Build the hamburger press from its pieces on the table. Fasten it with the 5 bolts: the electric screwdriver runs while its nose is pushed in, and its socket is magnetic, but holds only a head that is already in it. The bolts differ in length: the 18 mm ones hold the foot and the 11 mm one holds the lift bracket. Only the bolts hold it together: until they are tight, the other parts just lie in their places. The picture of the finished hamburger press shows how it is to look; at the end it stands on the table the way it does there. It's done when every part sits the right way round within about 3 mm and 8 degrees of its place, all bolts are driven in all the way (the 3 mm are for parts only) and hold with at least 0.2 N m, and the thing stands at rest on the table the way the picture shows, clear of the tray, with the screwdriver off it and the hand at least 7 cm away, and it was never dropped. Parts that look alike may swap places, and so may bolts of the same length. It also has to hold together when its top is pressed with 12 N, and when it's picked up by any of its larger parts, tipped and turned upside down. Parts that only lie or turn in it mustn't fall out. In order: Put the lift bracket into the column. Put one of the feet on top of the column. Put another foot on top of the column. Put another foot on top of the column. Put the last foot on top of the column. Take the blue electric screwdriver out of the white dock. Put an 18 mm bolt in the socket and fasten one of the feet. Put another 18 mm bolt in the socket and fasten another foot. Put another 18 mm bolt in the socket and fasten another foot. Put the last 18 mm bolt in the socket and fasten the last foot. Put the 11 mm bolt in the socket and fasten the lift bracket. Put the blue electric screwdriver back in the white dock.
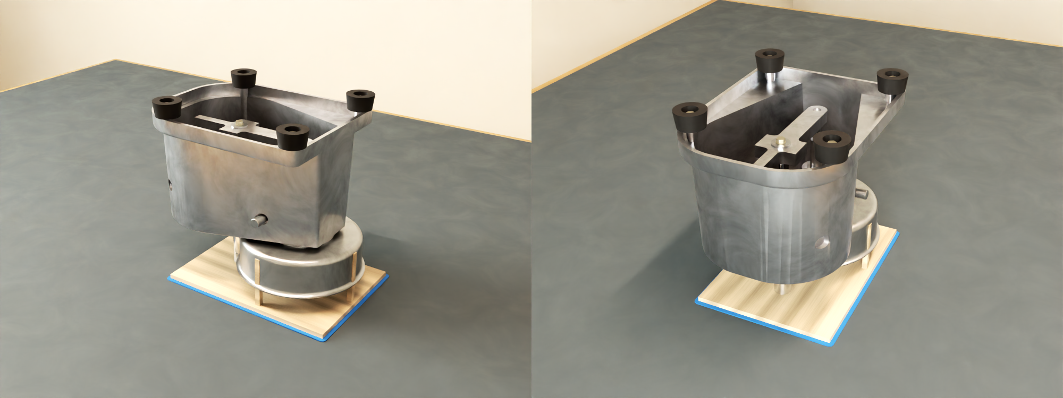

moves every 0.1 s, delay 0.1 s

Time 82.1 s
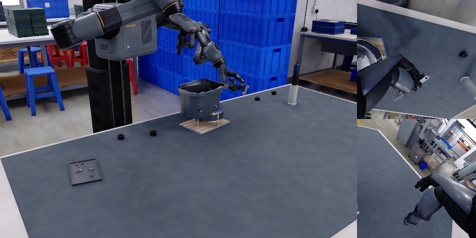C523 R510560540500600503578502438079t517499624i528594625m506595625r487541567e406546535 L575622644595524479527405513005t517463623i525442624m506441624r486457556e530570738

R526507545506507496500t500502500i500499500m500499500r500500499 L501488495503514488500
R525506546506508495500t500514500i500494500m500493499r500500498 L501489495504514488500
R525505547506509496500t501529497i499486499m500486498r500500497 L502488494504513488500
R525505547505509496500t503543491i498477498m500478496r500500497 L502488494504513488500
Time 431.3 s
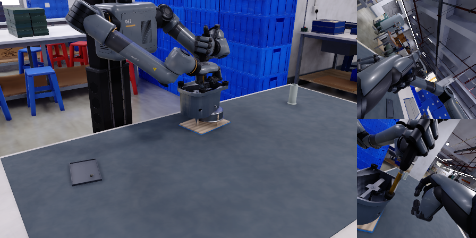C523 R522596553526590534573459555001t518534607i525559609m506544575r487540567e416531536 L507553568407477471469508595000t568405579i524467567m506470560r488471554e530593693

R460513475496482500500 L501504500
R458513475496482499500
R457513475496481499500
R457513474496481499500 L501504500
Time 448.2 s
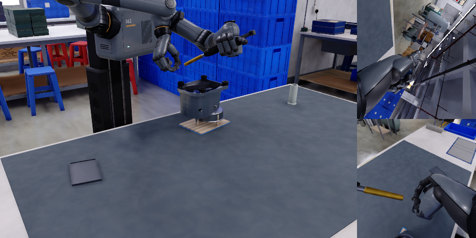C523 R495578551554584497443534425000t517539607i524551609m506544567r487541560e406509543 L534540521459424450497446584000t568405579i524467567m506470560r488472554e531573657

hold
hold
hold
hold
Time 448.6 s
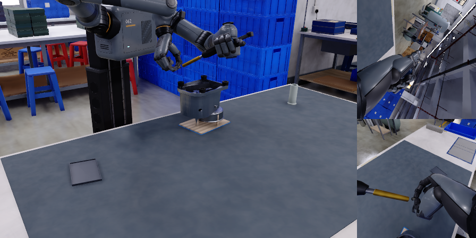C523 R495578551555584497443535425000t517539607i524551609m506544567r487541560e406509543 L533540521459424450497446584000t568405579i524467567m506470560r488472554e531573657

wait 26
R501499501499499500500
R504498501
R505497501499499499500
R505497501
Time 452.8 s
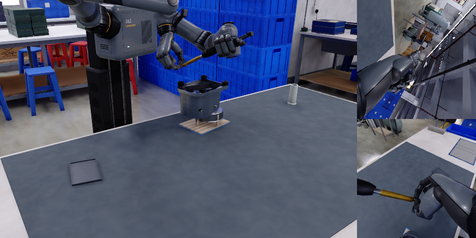C523 R498576549556583497444535425000t517539607i524551609m506544567r487541560e406509543 L533540521459424450497446584000t568405579i524467567m506470560r488472554e531572657

R500500502504512495500
R501500503505514493500
R502500502507510493500
R501500502511500494500
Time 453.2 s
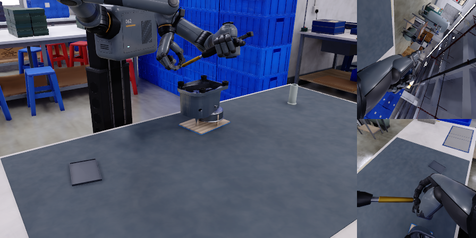C523 R498576550562578493436546438000t517539607i524552609m506544567r487541560e406510543 L533540521459424450497446584000t568405579i524467567m506470560r488472554e531573657

R500500501514493493500
R499500500515492493500
R499500500515492493500
R500500500515491493500t501503499
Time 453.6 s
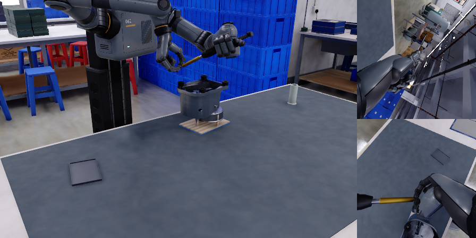C523 R498576550570570516448565445000t518539607i524552609m506544567r487541560e395514542 L533540521458424450497446584000t568405579i524467567m506470560r488472554e531573657

R500500500515491493500
R499500500515492492500
R499500500515492492500
R499500500515491493500
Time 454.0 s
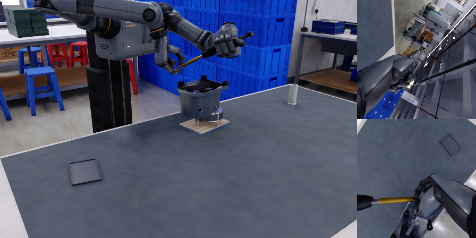C523 R498576551573555540462581456000t518539608i524552609m506544567r487541560e387518543 L533540521458424449497446584000t568405579i524467567m506470560r488472554e531572657

R499500500515491493500
R499501499515492493500
R499501499515492494500
R499500500515492493500
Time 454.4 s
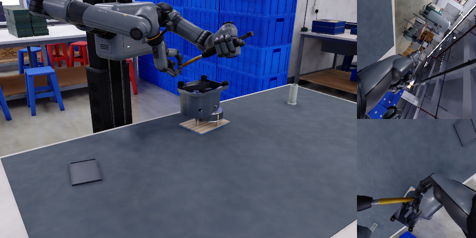C523 R498576551571537560476593472000t518539608i524552609m506544567r487541560e384521543 L533540521459424449497446584000t568405579i524467567m506470560r488472554e532572657

R499500500515492493500
R500501499514491493500e505505497
R500501499510492493500
R501500499502494494500
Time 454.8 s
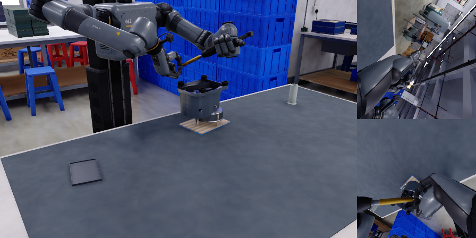C523 R498576550566518573487598488000t518539608i524552609m506544567r487541560e385523542 L533540521459424449497445584000t568405579i524467567m506470560r488472554e532572657

R500500500497496495500
R500499501
R499499501
R498501501
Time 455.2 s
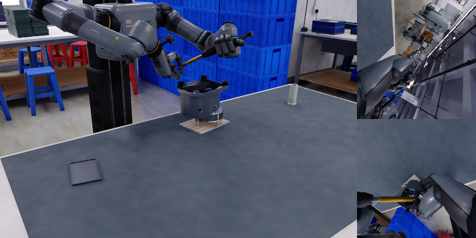C523 R498576550563515576493599486000t518539608i524552609m506544567r487541560e386524542 L533540521459424449497446584000t568405579i524467567m506470560r488472554e532572657

R498501502
hold
hold
hold
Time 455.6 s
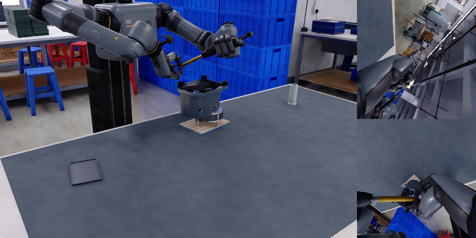C523 R498576550564515576493599486000t518539608i524552609m506544567r487541560e385524542 L533540521459424449497446584000t568405579i524467567m506470560r488472554e532573657

hold
hold
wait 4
R499501501i500497498
Rt500501499i500499499
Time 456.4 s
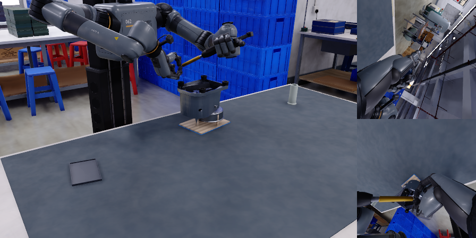C523 R498576551563515576493599486000t518539608i524552609m506544567r487541560e385524542 L533540521459424449497446584000t568405579i524467567m506470560r488472554e532573657

Rt500499500i500501500
R499500501i500501500
Rt500498500i500502500
Rt500497500i500503500
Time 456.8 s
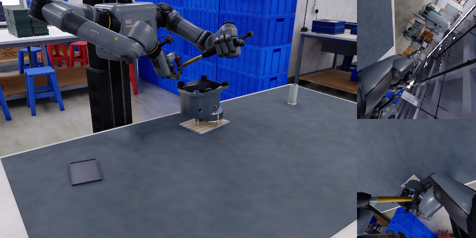C523 R497576551563515576493599486000t518538608i524553609m506544567r487541560e385524542 L533540521459424449497446584000t568405579i524467567m506470560r488472554e532572657

Rt500495500i500505500
Rt500498500i500505500m500500501r500500501
Rt500499500m500500504r500499504
Rm500500505r500499505
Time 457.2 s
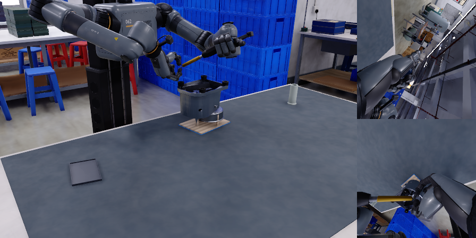C523 R497576551563515576493599486001t518534608i525558609m506544568r487541560e385524542 L533540521458424450497446584000t568405579i524467567m506470560r488472554e531573657

Rt499500500m500500505r500499505
Rm500500504r500500503
hold
hold
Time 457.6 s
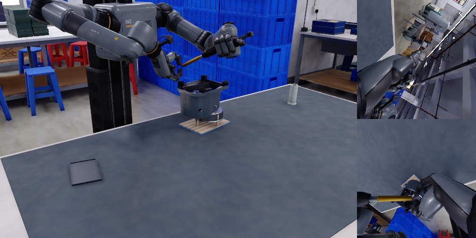C523 R497576551563515576493599486001t517534608i525559609m506544575r487540567e385524542 L533540521459424450497446584000t568405579i524467567m506470560r488472554e531573657

hold
hold
Rr500500501
hold
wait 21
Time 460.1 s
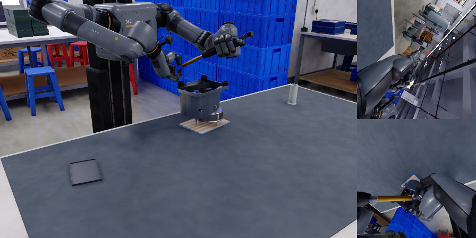C523 R497576551563515576493599486001t517534608i525559609m506544575r487540567e385524542 L533540521459424450497446584000t568405579i524467567m506470560r488472554e531573657

R493501498 L505495498
R484503495500499500500 L514490494e500487491
R476506498499496500500 L517485497499500496500
R471508506497491501500 L515482505496500490500
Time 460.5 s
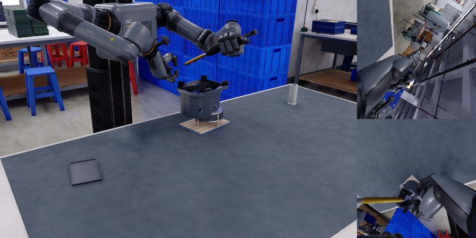C523 R491578550562515577493599486001t517534608i525559609m506544575r487540567e381524544 L538537520457425451495447585000t568405579i524467567m506470560r488472554e531569654

R474510520495487501500 L508483515494500486500
R483513533494485501500 L499486526493500485500
R490515542494484501500 L492489535492500485500
R494515546495484501500 L485491541492500485500
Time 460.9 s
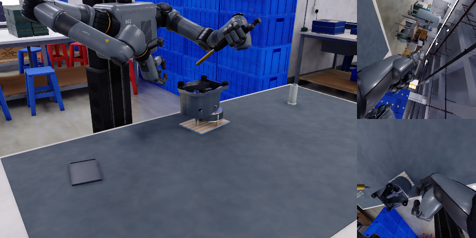C523 R482584563543523587496597476001t517534608i525559609m506544575r487540567e378524546 L538530530440431458485459590000t568405579i524467567m506470560r488472554e534571660

R496516547495485501500 L480494544493500485500e513514539
R496518546495485501500 L476498545493500486500
R496520546496484501500e522502490 L475501545493501486500e506513539
R496521545496484501500 L475502544494501487500
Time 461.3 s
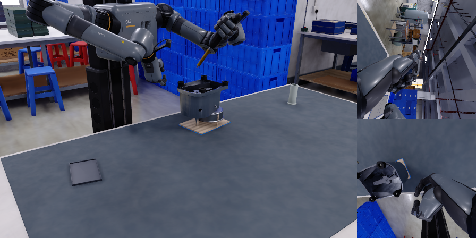C523 R480592583521529593501595470001t517534608i525559609m506544575r487540567e385525542 L528529550427442464476473593000t568405579i524467567m506470560r488472554e539577678

R496521542495484501500 L475504543494501487500
R495519539496485501500 L474506543493501487500
R495515531497490500500 L474507543493501487500
R495510522498495500500 L473510542493501486500e493513535
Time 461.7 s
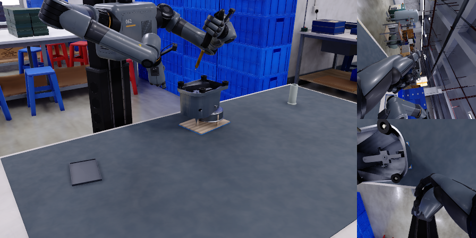C523 R478601600501535594507593465001t517534608i525559609m506544575r487540567e396528538 L516532569417454469473486595000t568405579i524467567m506470560r488472554e538583695

R496506512 L474515540493501485500
R498502505500499500500 L477520536492501484500
L482525527493501486500
L488529518495501489500e484517515
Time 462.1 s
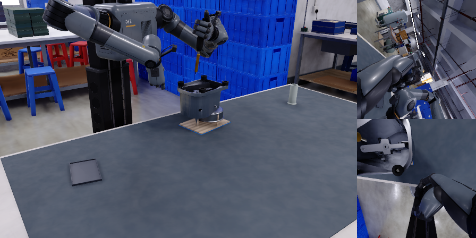C523 R477602604499536593508593465001t517534608i525559609m506544575r487540567e398529538 L506541585408470473471503596000t568405579i524467567m506470560r488472554e532590707

L493529510497501493500
L497526504
L499521501
L500518500
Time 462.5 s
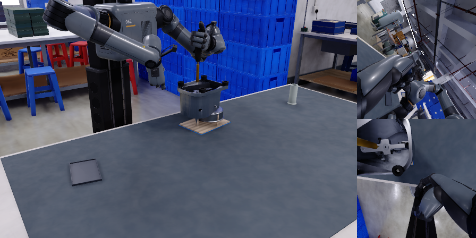C523 R477602603499535593508593465001t517534608i525559609m506544575r487540567e398529538 L504553588407475475472507596000t568405579i524467567m506470560r488472554e526596710

L500512500
L500504500500500499500
L500500500
hold
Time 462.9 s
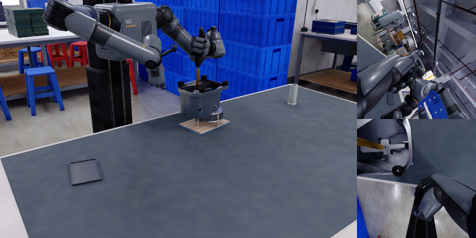C523 R477602603499535593508593465001t517534608i525559609m506544575r487540567e398529538 L504556588406475475472507596000t568405579i524467567m506470560r488472554e525597710

L500499500500500499500
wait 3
L499500501
hold
hold
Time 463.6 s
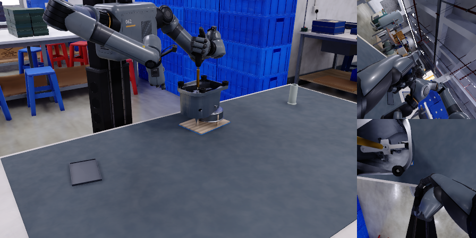C523 R477602603499535593508593465001t517534608i525559609m506544575r487540567e398529538 L504556588406475475472507596000t568405579i524467567m506470560r488472554e525597710

L500499500
hold
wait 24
L500501500
L500504499
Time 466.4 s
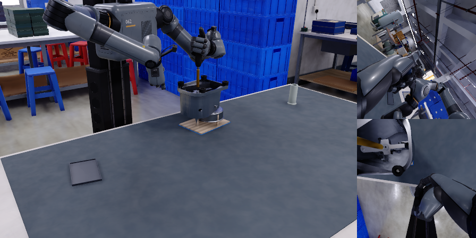C523 R477602603499535593508593465001t517534608i525559609m506544575r487540567e398529538 L504556588406476475472507596000t568405579i524467567m506470560r488472554e525597710

L499505499
L499503500
L500501500
L500500498
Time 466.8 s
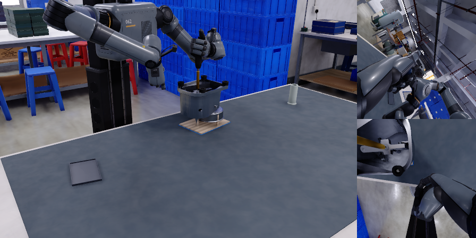C523 R477602603499535593508593465001t517534608i525559609m506544575r487540567e398529538 L504558587406475475472507596000t568405579i524467567m506470560r488472554e524598710

L500500499
L500500503
L500499503
L500499498
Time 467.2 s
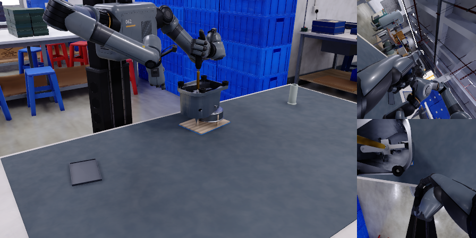C523 R477602603499535594508593465001t517534608i525559609m506544575r487540567e398529538 L504558587406476475472507596000t568405579i524467567m506470560r488472554e524598710

L500499498
L499499503
L500499503e501498503
L501499498
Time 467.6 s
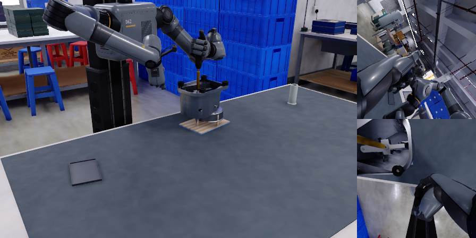C523 R477602603499535594508593465001t517534608i525559609m506544575r487540567e398529538 L504558588406476475472508596000t567405579i524467567m506470560r488472554e524598710

hold
L499500502
L499500503
L501499499
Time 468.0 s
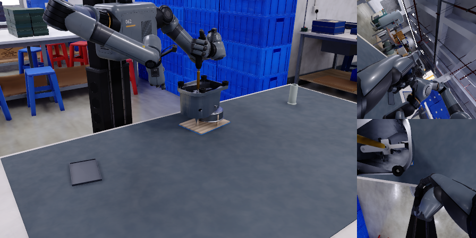C523 R477602603499535594508593465001t517534608i525559609m506544575r487540567e398529538 L505558587406475475472507596000t567405579i524467567m506470560r488472554e524598710

hold
L500500500
hold
L499500501
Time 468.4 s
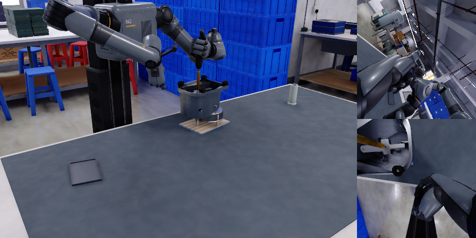C523 R477602603499535594508593465001t517534608i525559609m506544575r487540567e398529538 L505558587406475475472507596000t567405579i524467567m506470560r488472554e524598710

hold
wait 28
Rt500499500i500501500
R500499493499500500500t500493500i500507500 L500501500
R502497482497500500500t500488500i501512500 L500503501
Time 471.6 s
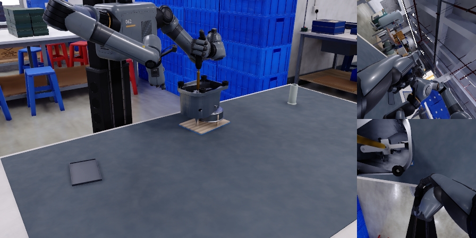C523 R477602603499536593508593465002t517533608i525560609m506544575r487540567e398528538 L505558587406475475472508596000t567405579i524467567m506470560r488472554e524598710

R504495472493499499500t500484500i501515500e495490503 L499504500
R504493465488498499500 L498503500
R504492463484498499500 L499504500
R505492464483498499500 L499505500
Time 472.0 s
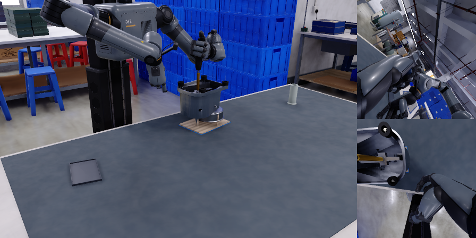C523 R479600590498548588510587452026t517518608i527575609m506544575r487540567e395524539 L504559587406476475472508596000t567405579i524467567m506470560r488472554e523599710

R505493464483497499500 L500505500
R505493463482497498500
R506493464482498498500
R506492464482498499500 L501504500
